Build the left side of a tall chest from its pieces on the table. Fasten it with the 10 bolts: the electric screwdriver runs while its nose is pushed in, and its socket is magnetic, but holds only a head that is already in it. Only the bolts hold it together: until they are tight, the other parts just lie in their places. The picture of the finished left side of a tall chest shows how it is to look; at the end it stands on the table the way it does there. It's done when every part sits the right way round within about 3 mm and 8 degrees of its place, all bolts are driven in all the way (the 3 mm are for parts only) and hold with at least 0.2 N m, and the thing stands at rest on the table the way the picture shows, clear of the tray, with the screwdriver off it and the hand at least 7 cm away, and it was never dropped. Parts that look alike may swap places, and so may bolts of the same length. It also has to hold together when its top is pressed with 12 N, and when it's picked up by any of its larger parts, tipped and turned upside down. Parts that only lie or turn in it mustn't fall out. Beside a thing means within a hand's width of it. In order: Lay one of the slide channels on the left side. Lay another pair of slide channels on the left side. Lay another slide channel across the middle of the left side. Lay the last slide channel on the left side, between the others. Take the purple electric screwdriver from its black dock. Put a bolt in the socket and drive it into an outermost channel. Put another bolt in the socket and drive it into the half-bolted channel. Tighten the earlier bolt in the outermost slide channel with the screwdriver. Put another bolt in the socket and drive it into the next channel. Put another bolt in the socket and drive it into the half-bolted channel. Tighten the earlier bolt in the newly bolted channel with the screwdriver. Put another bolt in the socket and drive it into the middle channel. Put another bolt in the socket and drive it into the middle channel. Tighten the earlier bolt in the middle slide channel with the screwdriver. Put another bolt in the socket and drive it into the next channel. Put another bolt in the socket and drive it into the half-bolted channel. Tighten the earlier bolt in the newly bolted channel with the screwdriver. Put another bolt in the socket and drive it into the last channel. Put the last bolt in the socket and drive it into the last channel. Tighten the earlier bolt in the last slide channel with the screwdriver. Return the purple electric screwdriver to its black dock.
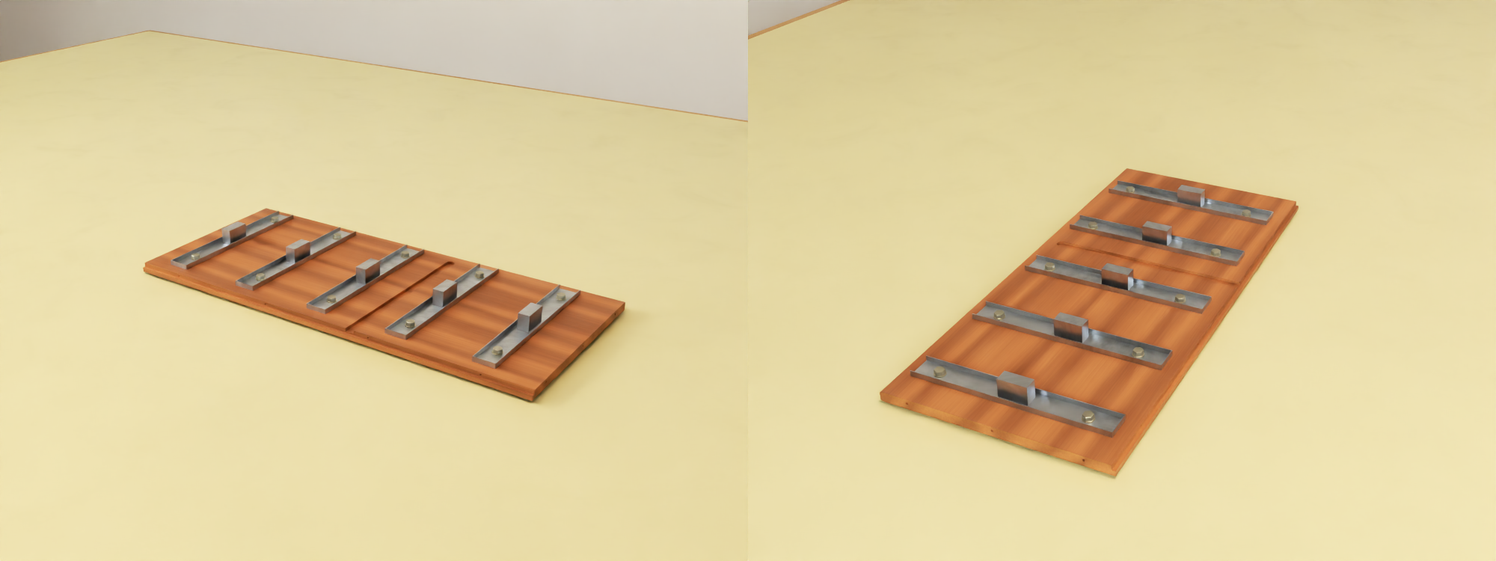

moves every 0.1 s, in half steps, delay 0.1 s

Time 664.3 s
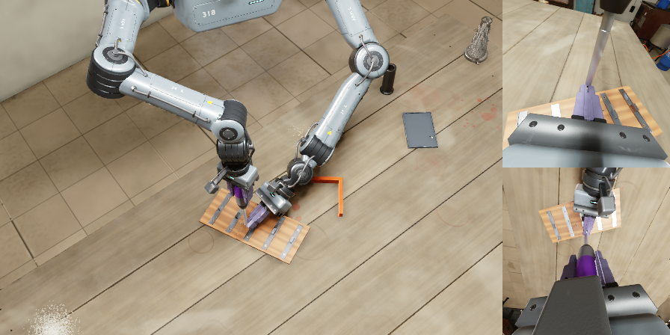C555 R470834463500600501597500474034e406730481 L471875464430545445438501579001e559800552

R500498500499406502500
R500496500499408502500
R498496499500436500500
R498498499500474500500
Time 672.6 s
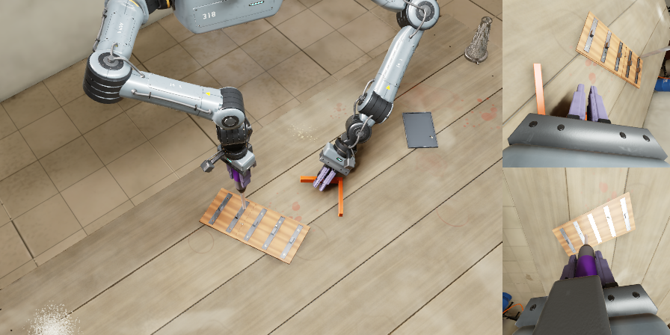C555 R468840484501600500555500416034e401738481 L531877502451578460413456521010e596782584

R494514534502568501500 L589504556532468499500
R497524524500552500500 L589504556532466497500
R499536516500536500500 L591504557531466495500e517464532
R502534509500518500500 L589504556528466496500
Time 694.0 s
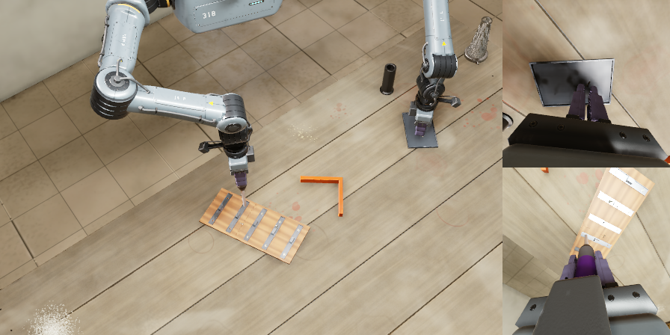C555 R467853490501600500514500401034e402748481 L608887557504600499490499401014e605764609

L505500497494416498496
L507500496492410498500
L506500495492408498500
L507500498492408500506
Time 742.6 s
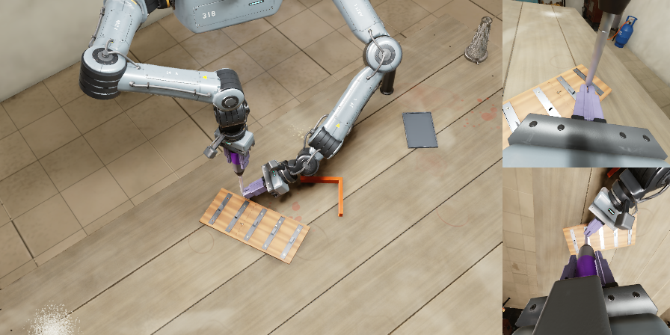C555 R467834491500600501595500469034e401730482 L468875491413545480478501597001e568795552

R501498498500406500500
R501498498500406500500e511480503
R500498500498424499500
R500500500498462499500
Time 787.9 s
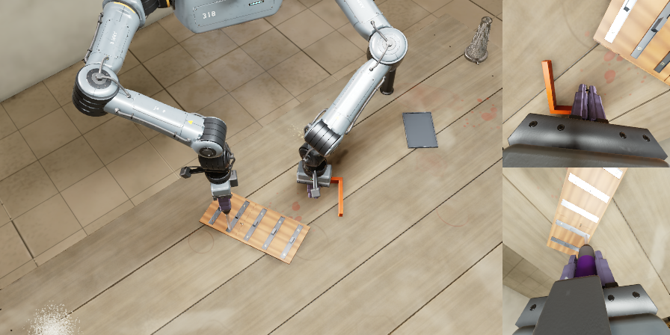C555 R456853470501600500514500401034e392746481 L527880498501600499402501520006e571777542

L583502559
L583502559
L579500557
L579500557
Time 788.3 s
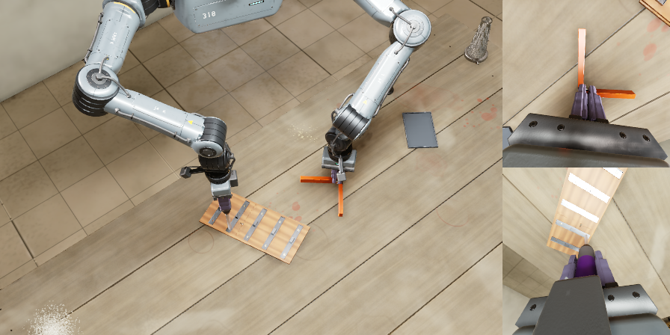C555 R456853470501600500514500401034e392746481 L545880511501600499402501520006e587774556

L581502558
L581502558
L579500557
L579500555
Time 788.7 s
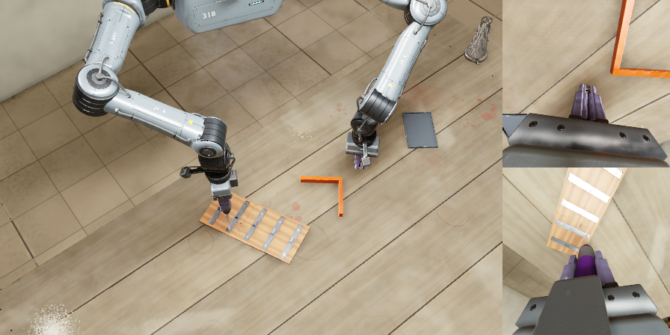C555 R456853470501600500514500401034e392746481 L561880522501600499402501520006e597770572

L581502558e531472570
L580502560
L579500557
L580500560
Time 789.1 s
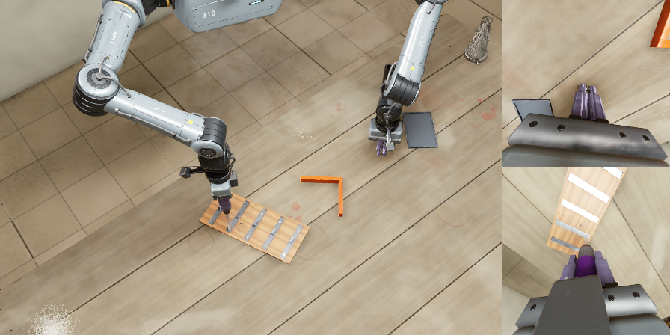C555 R456853470501600500514500401034e392746481 L579881535501600499402501520006e603764588

L581502558
L579502557
L577502557
L570502553
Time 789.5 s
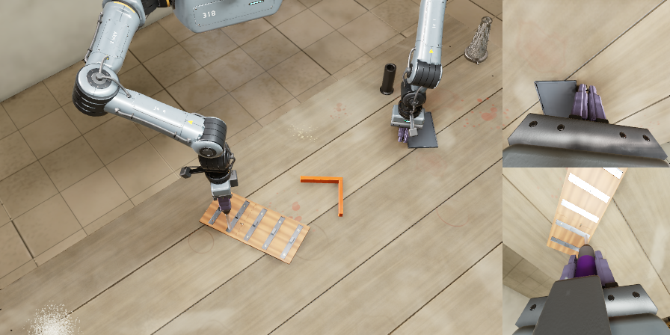C555 R456853470501600500514500401034e392746481 L597881548501600499402501520006e606760601

L558502543
L547504531
L537510524
L526520518
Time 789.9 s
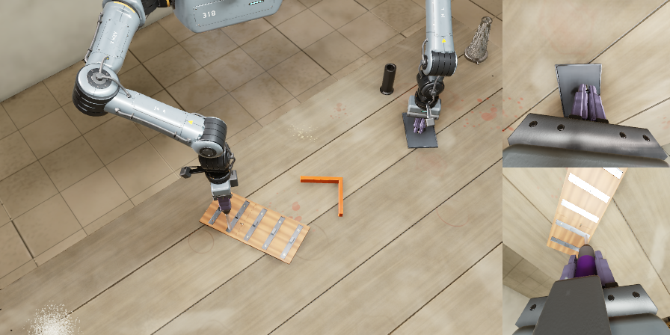C555 R456853470501600500514500401034e393746481 L609883556501600499402501520006e606758606

L515530511
L507532504
L501530502
L500524500498500499500
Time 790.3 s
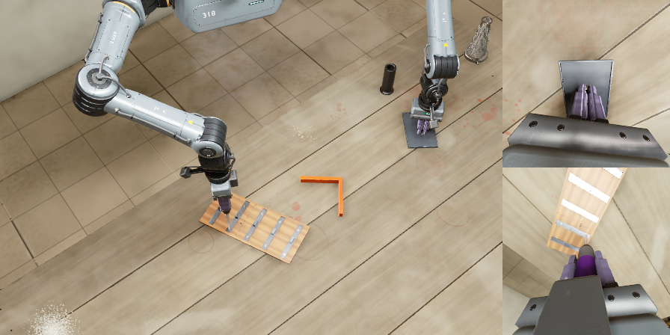C555 R456853470501600500514500401034e392746481 L610889557501600499402501520006e605761604

L500514500
L500506500500500500514
L501502498500500500505
hold
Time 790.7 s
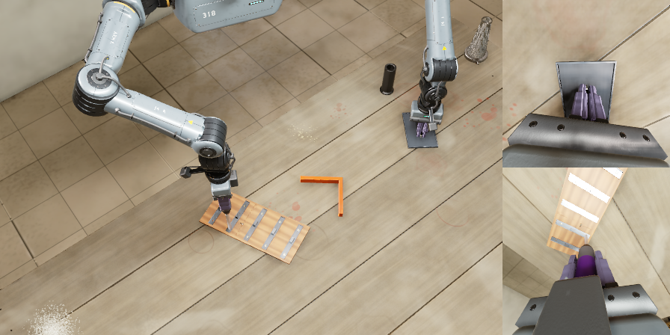C555 R456853470501600500514500401034e393746481 L610891557501600498402501520012e605762603

hold
hold
hold
L500494500
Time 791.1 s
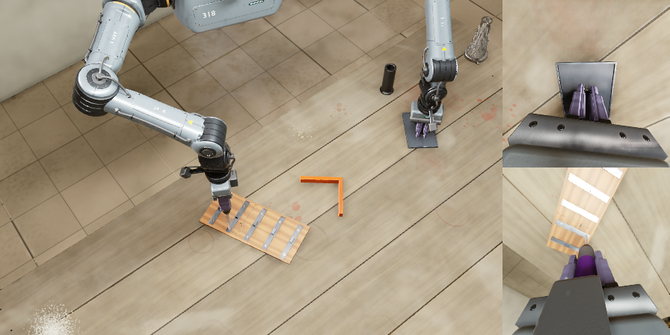C555 R456853470501600500514500401034e392746481 L610891557501600498402501520011e605762603

L500484500
L500478500500492500500
L502482499498478501500
L501492498498460501503
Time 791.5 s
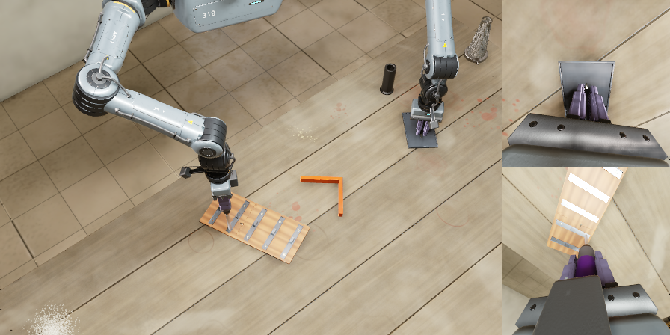C555 R456853470501600500514500401034e392746481 L610887557501600497401501512011e605760606

L499498498498438501500
L499500496496420501500
L501500496495412503500e501496504
L502500494494406505503
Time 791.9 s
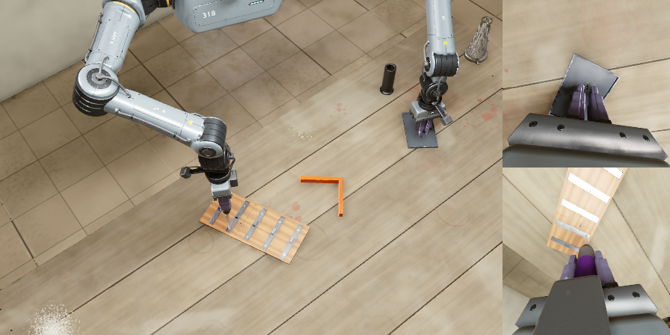C555 R456853470501600500514500401034e392746481 L610887556501600495410499457014e605760607

L502498494494404505496
L499500496494406506500
L500500494494406506500
L500500494494404506505
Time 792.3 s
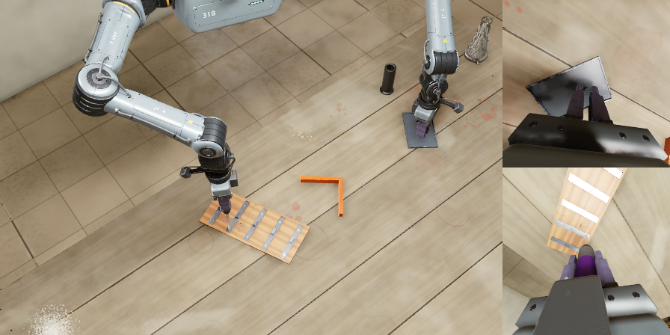C555 R456853470501600500514500401034e392746481 L610887555501600492463493407010e605760609

L500498494493404508500
L501498496493406510500
L502500494495406511500
L500500494494406513500
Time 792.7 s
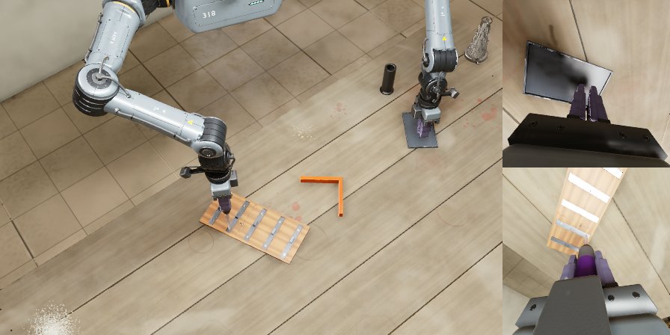C555 R456853470501600500514500401034e392746481 L610887554501599488535488407009e605760611

L500500494494406513500
L501500496493406515500
L500500494492406514500e501494502
L501500498493412515500
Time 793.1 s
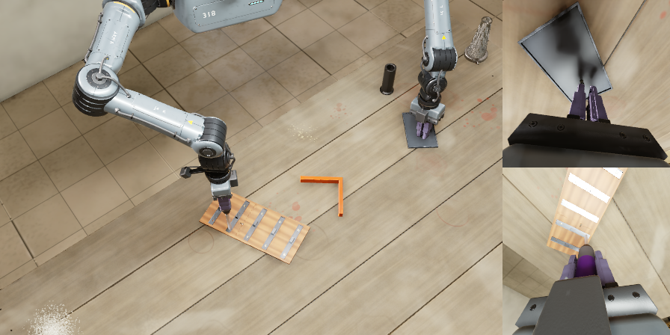C555 R456853470501600500514500401034e392746481 L610887553501599484589492456009e605760612

L502500494493422515500
L501502498496438513500
L499504498498460508500
L499504498499478504500
